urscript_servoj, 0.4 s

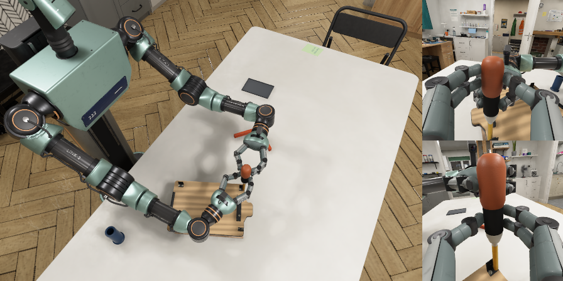R joints 44 -4 40 91 -76 -5, 672 33 202, 19 98 4, 98 -19 -3, 23, tips 0 -19 144, 12 21 146, -12 21 146. L joints 45 4 50 92 -84 5, 673 47 251, 16 -99 -1, -99 -16 0, 27, tips 0 22 145, 12 -22 146, -12 -22 146. Torso joints 671. Base. Camera 831 -374 1088, -32 46 -83, 86 51 -5
servoj([0.7761, -0.0698, 0.7030, 1.5816, -1.3322, -0.0788]) # right
rq_move(209) # right
set_thumb([0.000, -0.019, 0.144]) # right
set_index([0.012, 0.021, 0.146]) # right
set_middle([-0.012, 0.021, 0.146]) # right
servoj([0.7871, 0.0735, 0.8745, 1.6066, -1.4603, 0.0955]) # left
rq_move(201) # left
set_thumb([0.000, 0.022, 0.145]) # left
set_index([0.012, -0.022, 0.146]) # left
set_middle([-0.012, -0.022, 0.146]) # left
set_torso([0.671])
set_base([0.000, 0.000, 0.0000])

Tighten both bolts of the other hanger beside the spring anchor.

servoj([0.7681, -0.0712, 0.7339, 1.5718, -1.3294, -0.0542]) # right
rq_move(239) # right
set_thumb([0.000, 0.012, 0.128]) # right
set_index([0.012, -0.005, 0.135]) # right
set_middle([-0.012, -0.006, 0.134]) # right
servoj([0.7939, 0.0744, 0.8760, 1.6068, -1.4684, 0.1030]) # left
rq_move(231) # left
set_thumb([0.000, -0.011, 0.128]) # left
set_index([0.012, 0.003, 0.136]) # left
set_middle([-0.012, 0.004, 0.135]) # left
